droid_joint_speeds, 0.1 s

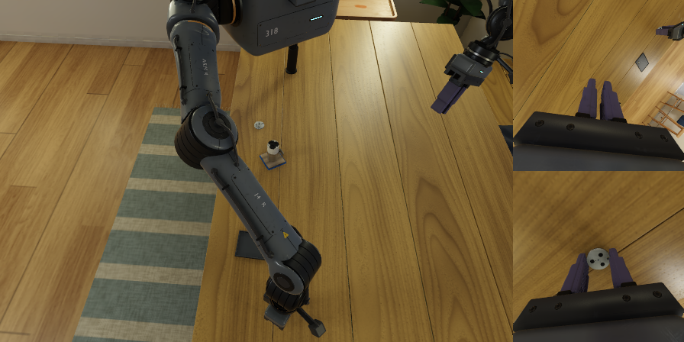R joints 80 24 -117 45 -60 14 -93, 616 -324 28, 1 0 -100, 49 -87 0, 36. L joints 112 65 -102 122 -65 21 -28, 434 211 326, 8 -45 -89, -4 -90 44, 12. Torso joints 744. Base. Camera 765 -474 918, -51 27 -81, 47 88 0

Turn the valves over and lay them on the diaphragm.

[0.25, 0.47, 0.23, 0.74, -0.07, -0.02, 0.00, 0.69, -0.43, -0.05, 0.10, 0.13, 0.60, -0.02, 0.33, 0.52, -0.001, 0.000, 0.000, 0.00]
